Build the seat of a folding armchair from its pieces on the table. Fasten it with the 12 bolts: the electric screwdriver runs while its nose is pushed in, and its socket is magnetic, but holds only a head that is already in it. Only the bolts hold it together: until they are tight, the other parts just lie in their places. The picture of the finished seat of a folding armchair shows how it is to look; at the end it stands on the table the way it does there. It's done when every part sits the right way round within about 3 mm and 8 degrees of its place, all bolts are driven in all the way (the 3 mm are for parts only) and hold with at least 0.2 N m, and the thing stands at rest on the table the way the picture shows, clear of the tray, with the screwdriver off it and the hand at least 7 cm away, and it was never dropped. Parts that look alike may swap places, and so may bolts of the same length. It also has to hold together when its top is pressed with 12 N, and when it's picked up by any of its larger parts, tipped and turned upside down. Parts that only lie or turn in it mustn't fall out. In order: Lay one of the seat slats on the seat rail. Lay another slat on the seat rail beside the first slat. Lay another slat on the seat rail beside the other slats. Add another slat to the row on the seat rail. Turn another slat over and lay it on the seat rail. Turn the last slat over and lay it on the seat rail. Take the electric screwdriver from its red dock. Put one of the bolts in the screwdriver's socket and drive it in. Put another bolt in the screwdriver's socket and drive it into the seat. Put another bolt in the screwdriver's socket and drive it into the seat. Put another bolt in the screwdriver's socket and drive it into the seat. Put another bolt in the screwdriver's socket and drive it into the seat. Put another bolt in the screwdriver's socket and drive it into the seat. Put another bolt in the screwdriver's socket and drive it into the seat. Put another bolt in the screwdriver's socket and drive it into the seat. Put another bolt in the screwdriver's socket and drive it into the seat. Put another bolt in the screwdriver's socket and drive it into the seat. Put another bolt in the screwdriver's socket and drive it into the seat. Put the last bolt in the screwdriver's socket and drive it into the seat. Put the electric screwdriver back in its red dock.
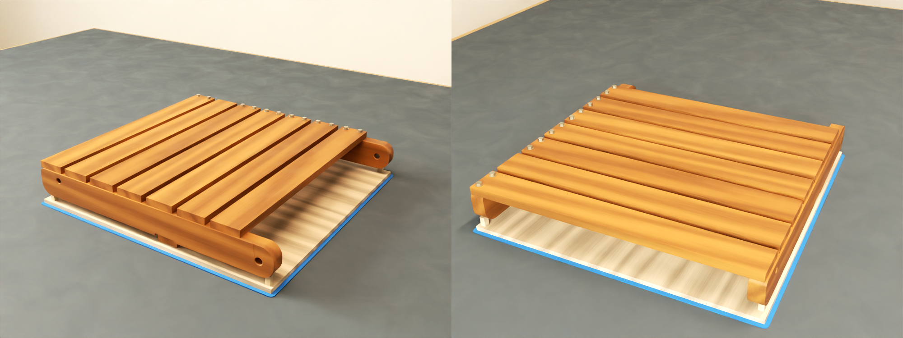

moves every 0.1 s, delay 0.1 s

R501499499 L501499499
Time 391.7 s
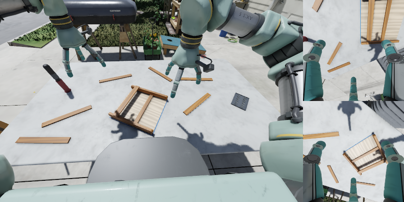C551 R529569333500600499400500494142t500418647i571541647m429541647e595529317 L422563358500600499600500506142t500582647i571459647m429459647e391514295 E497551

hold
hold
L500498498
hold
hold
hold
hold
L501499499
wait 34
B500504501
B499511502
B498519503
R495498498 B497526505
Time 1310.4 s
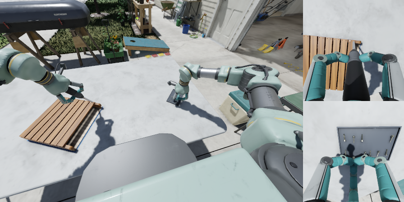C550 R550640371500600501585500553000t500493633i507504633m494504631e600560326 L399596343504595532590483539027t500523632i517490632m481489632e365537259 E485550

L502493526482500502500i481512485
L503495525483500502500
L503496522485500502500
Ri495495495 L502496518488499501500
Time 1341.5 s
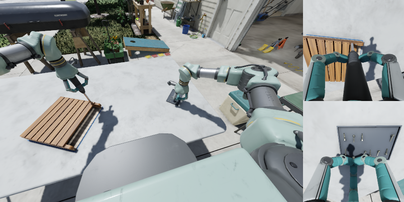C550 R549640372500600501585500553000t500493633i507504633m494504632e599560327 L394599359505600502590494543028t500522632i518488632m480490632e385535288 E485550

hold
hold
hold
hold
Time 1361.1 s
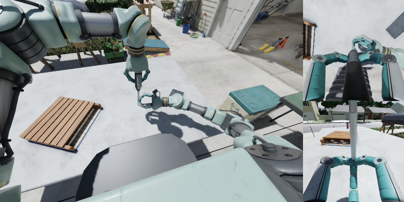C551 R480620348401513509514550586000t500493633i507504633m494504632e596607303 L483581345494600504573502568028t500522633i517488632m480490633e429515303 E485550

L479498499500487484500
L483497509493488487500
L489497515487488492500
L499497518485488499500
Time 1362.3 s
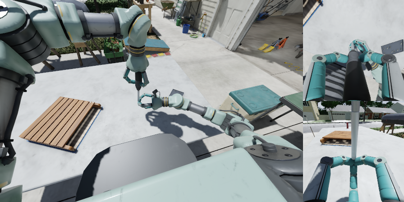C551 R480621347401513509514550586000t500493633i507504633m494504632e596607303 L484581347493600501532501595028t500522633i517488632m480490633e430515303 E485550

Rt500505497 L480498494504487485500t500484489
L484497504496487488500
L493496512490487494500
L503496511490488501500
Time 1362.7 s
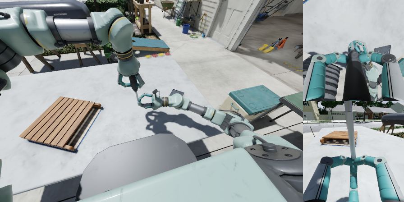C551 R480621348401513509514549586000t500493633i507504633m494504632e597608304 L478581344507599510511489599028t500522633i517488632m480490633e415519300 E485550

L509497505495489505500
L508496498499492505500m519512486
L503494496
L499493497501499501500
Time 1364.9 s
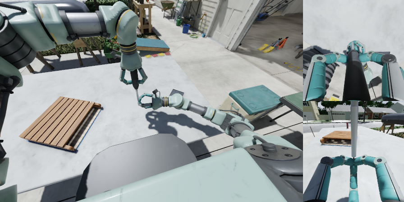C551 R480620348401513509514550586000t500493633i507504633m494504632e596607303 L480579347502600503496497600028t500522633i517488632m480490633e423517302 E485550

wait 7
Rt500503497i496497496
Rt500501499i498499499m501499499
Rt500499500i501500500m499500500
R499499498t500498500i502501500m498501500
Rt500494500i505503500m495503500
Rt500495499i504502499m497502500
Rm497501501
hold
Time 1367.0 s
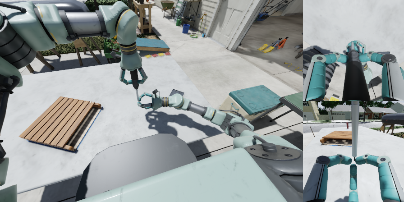C551 R480621347401513509514550586010t500487633i512507633m489506632e596607303 L480579347502600503496497600028t500522633i517488632m480490633e423517302 E485550

R501498499 L499489498
R505498499 L499485498
R512498499499500499500 L496484497500501500500
R522500503497500492500 L482489496503507500500
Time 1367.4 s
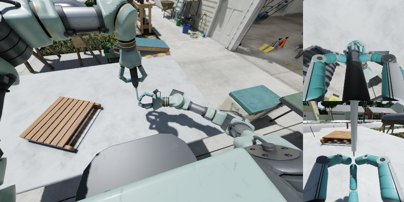C551 R481620348401513509514549586010t500487633i511507633m489506632e597607303 L480575347502600503496497600028t500522633i517488632m480490633e423515301 E485550

R532502508495500484500 L465497494506513500500
R537504514493501478500 L451504492508517500500
R539506516492502476500 L446507490508519500500
R541505516492503475500e516449518 L444507490509520501500
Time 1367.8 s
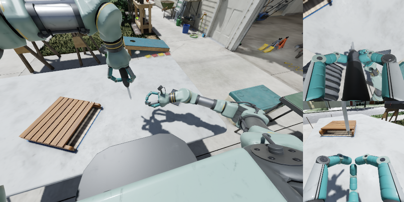C551 R493623352406534508526551582010t500487633i511507633m489506632e605595307 L466575345503599510513490599028t500522633i517488632m480490633e411514296 E485550

R542503516492503475500 L444507491509520502500
R542502517492504475500 L445507491509520503500
R541502518493504475500 L445508491509520504500
R541503518493505474500 L444509492509520504500
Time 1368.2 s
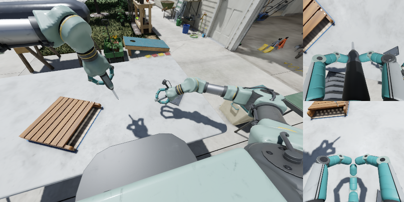C551 R510625358423563507546548575010t500487633i511507633m489506632e611577312 L446579342505598521539479590028t500522632i517488632m480490633e392517285 E485550

R540503517493505474500 L442510493509520504500
R539503517494505474500 L442510494509520505500i480514483
R539502516495505475500 L443510493509519506500
R538503516495506475500 L444510492510519506500
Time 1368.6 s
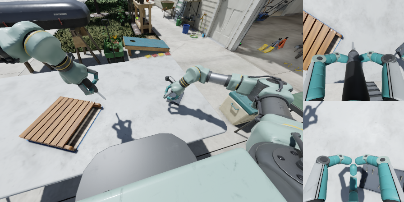C551 R527628366448585505565535568010t500487633i511507633m489506632e610567316 L424583340506595531563472573028t500522632i517488632m480490633e376522271 E485550

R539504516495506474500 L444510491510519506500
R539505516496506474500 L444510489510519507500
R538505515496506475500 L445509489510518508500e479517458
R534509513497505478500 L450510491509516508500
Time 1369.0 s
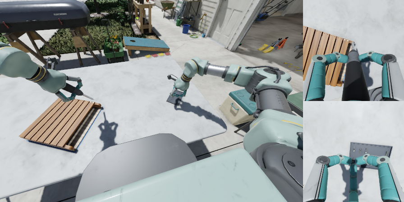C551 R541630371475597503577518561010t500487633i511507633m489506632e606560321 L405587338507591541579470554028t500522632i517488632m480490633e364530254 E485550

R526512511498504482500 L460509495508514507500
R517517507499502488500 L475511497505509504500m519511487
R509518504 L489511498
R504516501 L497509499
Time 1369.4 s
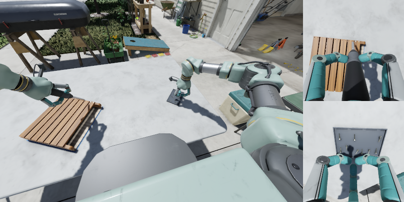C550 R553635376500600500583500556010t500487633i511507633m489506632e600558326 L388593336508587549590472534028t500522632i517488632m480490633e360536242 E485550

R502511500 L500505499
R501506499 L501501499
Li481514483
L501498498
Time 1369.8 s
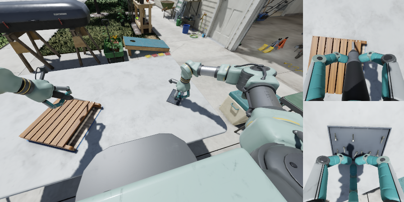C551 R553639377500600500583500556010t500487633i511507633m489506632e599560326 L388595336508587549590472534028t500522632i517488632m480490633e359537242 E485550

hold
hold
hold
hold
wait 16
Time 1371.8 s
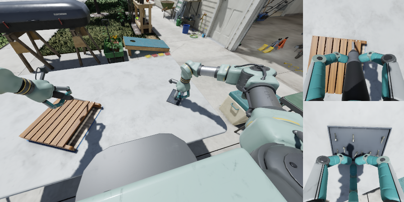C551 R553639377500600500583500556010t500487633i511507633m489506632e599560326 L388595336508587549590472535028t500522632i517488632m480490633e359537242 E485550

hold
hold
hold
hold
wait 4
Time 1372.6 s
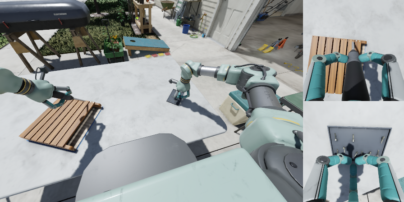C551 R553639377500600500583500556010t500487633i511507633m489506632e599560326 L388595336508587549590472535028t500522632i517488632m480490633e359537242 E485550

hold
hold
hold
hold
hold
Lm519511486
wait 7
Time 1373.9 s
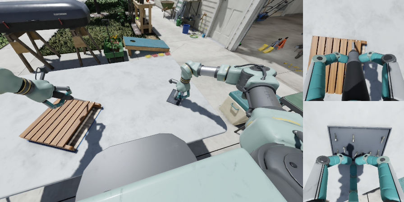C551 R553639377500600500583500556010t500487633i511507633m489506632e599560326 L388595336508587549590472535028t500522632i517488632m480490633e359537242 E485550

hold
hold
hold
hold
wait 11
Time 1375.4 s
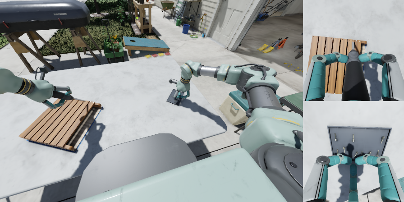C551 R553639377500600500583500556010t500487633i511507633m489506632e599560326 L388595336508587549590472535028t500522632i517488632m480490633e359537242 E485550

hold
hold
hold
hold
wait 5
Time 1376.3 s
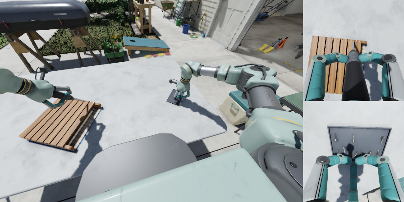C551 R553639377500600500583500556010t500487633i511507633m489506632e599560326 L388595336508587549590472535028t500522632i517488632m480490633e359537242 E485550

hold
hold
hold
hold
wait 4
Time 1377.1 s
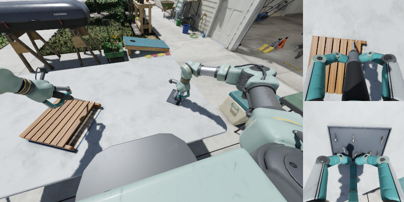C551 R553639377500600500583500556010t500487633i511507633m489506632e599560326 L388595336508587549590472535028t500522632i517488632m480490633e359537242 E485550

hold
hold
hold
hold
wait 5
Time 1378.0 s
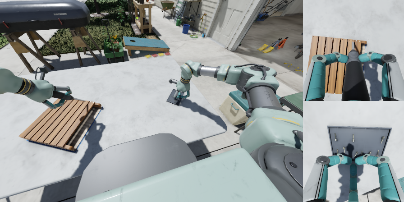C551 R553639377500600500583500556010t500487633i511507633m489506632e599560326 L388595336508587549590472535028t500522632i517488632m480490633e359537242 E485550

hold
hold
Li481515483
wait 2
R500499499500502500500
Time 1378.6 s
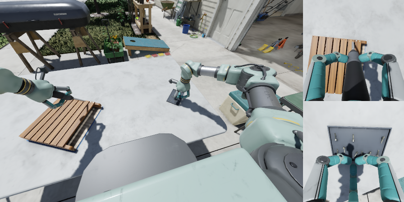C551 R553639377500600500583500556010t500487633i511507633m489506632e599560326 L388595336508587549590472535028t500522632i517489632m480489633e359537242 E485550

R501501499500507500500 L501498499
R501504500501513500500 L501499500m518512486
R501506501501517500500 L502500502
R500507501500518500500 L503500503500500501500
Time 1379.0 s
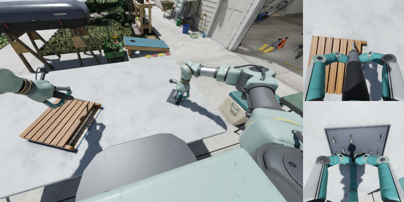C551 R553641377500600501589499546010t500487633i511507633m489506632e599561326 L388596336508587549590472534028t500522632i517489632m480490633e359538242 E485550

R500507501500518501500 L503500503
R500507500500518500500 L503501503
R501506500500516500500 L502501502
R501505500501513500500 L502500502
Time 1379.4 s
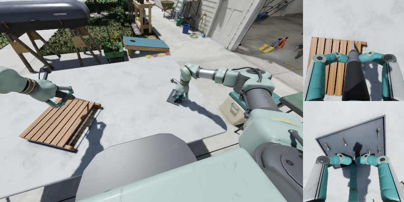C551 R553644377500600500597499524010t500487633i511507633m489506632e598564326 L389597338507587549590473534028t500522632i517489632m480490633e359538244 E485550

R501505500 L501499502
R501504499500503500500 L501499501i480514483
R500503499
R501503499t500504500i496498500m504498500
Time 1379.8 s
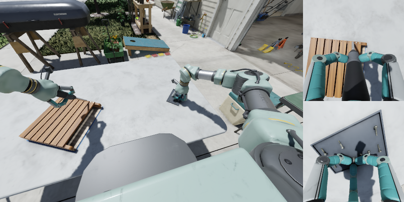C551 R553646377500600501599499515010t500487633i511507633m489506632e597566326 L389598339507587549590473535028t500522632i517488632m480490633e360538245 E485550

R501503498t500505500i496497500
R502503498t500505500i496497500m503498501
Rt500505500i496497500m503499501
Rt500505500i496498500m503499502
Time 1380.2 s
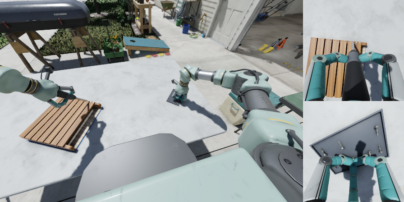C550 R553647378500600500599499515000t500491633i507504633m493503631e597566326 L389598339507587549590473535028t500522632i517488632m480490633e360538245 E485550

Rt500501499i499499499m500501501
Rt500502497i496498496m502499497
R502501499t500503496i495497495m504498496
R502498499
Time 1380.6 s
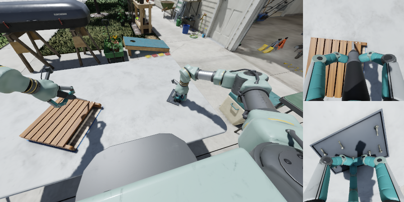C550 R554647378500600500599499515000t500492633i507504633m493503631e597566326 L389598339507587549590473535028t500522632i517488632m480490633e360538246 E485550

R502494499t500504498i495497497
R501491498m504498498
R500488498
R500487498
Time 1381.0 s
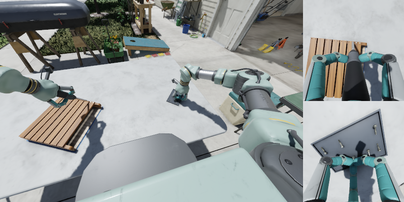C551 R554645377501600500599499515000t500492633i506504633m493503631e598565326 L389598339507587549590473535028t500522632i517488632m480490633e360538245 E485550

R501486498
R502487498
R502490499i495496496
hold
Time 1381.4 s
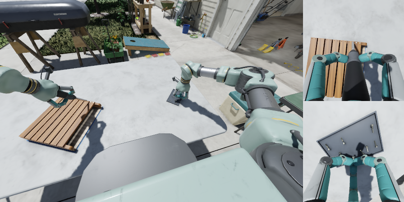C551 R554640377500600500599499515000t500492633i506504633m493503631e599563326 L389598339507587549590473535028t500522632i517488632m480490633e360538245 E485550

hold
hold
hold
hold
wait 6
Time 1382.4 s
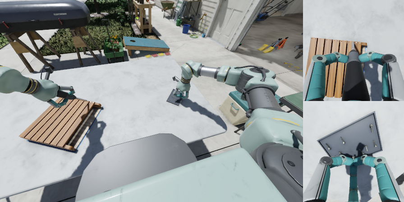C551 R554640377501600500599499515000t500492633i506504633m493503631e599562326 L389598339507587549590473535028t500522632i517488632m480490633e360538245 E485550

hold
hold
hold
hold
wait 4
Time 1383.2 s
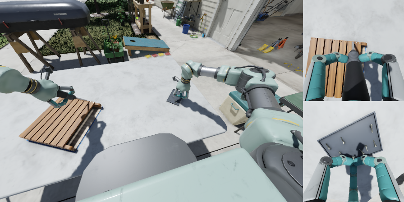C551 R554640377501600500599499515000t500492633i506504633m493503631e599562326 L389598339507587549590473535028t500522632i517488632m480490633e360538245 E485550

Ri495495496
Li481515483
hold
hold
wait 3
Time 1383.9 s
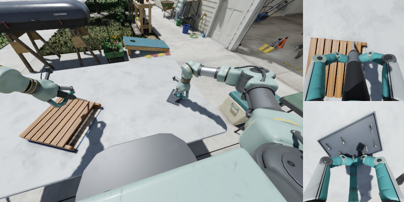C551 R554640377501600500599499515000t500492633i506504633m493503632e599562326 L389598339507587549590473535028t500522632i517488632m480490633e360538245 E485550

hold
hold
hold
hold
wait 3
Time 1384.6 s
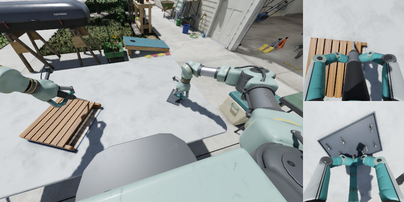C551 R554640377501600500599499515000t500492633i506504633m493503632e599562326 L389598339507587549590473535028t500522632i517488632m480490633e360538245 E485550

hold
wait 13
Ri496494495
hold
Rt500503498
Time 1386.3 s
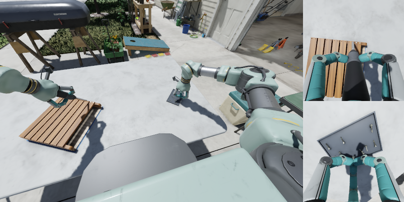C551 R554640377501600500599499515000t500492633i506504633m494503631e599562326 L389598339507587549590473535028t500522632i517488632m480490633e360538245 E485550

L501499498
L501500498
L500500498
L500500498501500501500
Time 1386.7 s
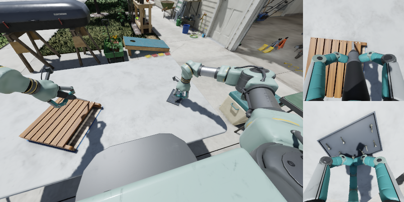C551 R554640377501600500599499515000t500492633i507504633m494503631e599562326 L389598339507587549590473535028t500522632i517488632m480490633e360538245 E485550

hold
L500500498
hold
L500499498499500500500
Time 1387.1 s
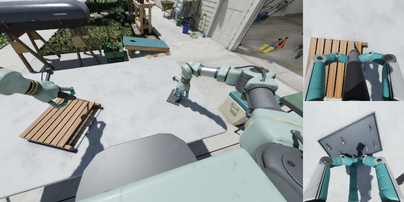C551 R554640377501600500599499515000t500492633i507504633m494503631e599562326 L389599338507587549590474534028t500522632i517488632m480490633e360538245 E485550

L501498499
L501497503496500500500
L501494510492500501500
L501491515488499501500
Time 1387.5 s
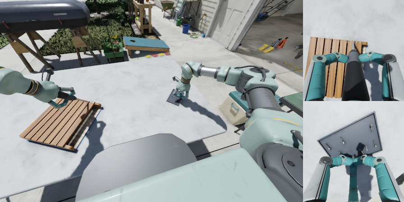C550 R554640377501600500599499515000t500492633i507504633m494503631e599562326 L389599339507588548590474535028t500522632i517488632m480490633e360538246 E485550

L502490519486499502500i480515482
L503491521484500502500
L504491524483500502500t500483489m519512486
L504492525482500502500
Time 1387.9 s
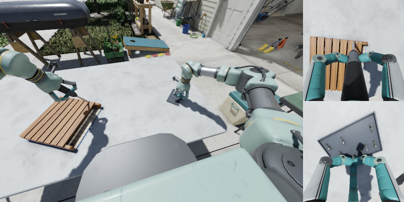C550 R554640377500600500599499515000t500492633i507504633m494503631e599562326 L389596345505595532590482539028t500522632i517489632m480490633e366532260 E485550

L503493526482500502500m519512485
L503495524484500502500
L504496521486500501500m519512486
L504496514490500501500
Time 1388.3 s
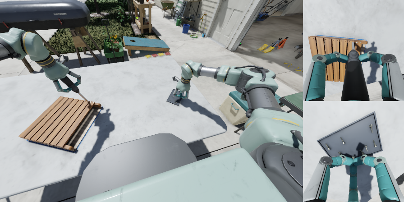C551 R554640377501600500599499515000t500492633i507504633m494503631e599562325 L390595354504599511591492541028t500522632i517489632m480490633e381528280 E485550

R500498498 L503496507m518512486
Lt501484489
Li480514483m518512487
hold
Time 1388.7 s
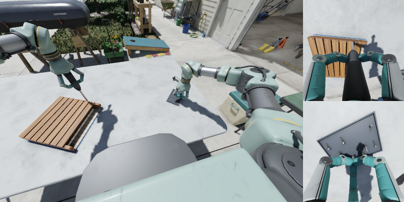C551 R554640377500600500599500515000t500492633i507504633m494503631e599562325 L391594359503600499591498542028t500522633i518489632m480490632e390529288 E485550

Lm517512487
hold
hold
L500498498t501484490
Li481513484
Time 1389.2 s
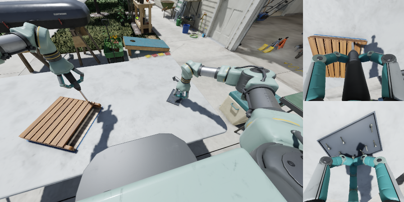C551 R554640377500600500599500515000t500492633i507504633m494503631e599562325 L391594359503600499591498542028t500522633i517489632m480490632e390529289 E485550

L500499498
L500500498
L500501498501500501500
L501501497501500502500
L500501497
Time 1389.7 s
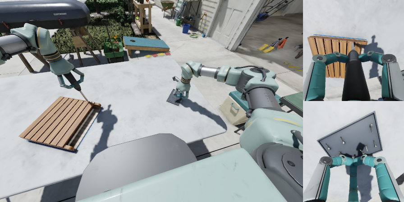C551 R554640377500600500599500515000t500492633i507504633m494503631e599562325 L391595359502600499591498542028t500522633i517489632m480490632e390529288 E485550

L500501497
L499502498
L499503498i480514483
L500498498m518512487
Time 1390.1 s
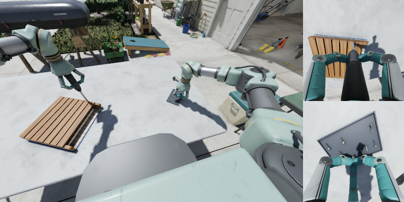C551 R554640377500600500599500515000t500492633i507504633m494503631e599562325 L391595359501600500591499542028t500522633i517489632m480490632e389530288 E485550

Lt501484490
hold
hold
L500498498t501483489
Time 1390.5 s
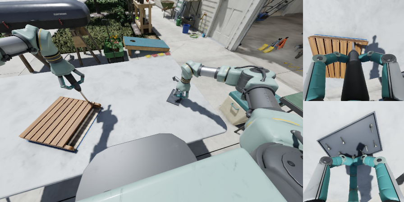C551 R554640377500600500599500515000t500492633i507504633m494503631e599562325 L391595359501600500591499542028t500522633i517489632m480490632e389529288 E485550

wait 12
Li480513483
hold
Lm518513487
hold
